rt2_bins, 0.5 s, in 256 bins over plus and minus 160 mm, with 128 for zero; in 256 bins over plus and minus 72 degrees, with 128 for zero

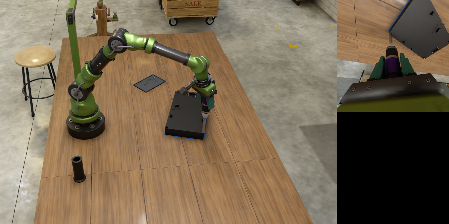R 513 -133 956, 25 16 -95, -50 86 1, 40. Camera 143 -1389 1902, 13 78 -61, 99 -14 3

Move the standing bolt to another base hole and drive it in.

0 129 128 130 128 128 128 175
